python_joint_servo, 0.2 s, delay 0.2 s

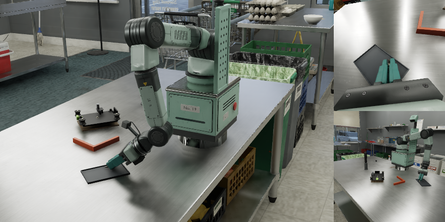R joints -79 69 11 115 -110 65 1, 178 379 21, 78 18 -60, 22 -97 0, 8. Camera -629 1469 713, 44 -83 -35, -88 -47 -2
arm.servo_j([-1.374, 1.211, 0.201, 2.016, -1.917, 1.134, 0.009])
arm.gripper.move(0.008)

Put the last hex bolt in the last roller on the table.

arm.servo_j([-1.369, 1.180, 0.204, 2.038, -1.911, 1.127, -0.001])
arm.gripper.move(0.005)
